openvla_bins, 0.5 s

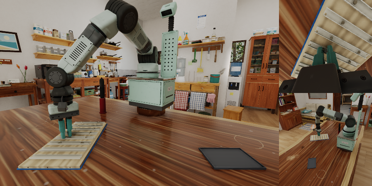R -292 162 498, 0 99 16, 76 -10 64, 12. Camera 270, 1 -99 -16

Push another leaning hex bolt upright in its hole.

130 128 129 128 128 128 32
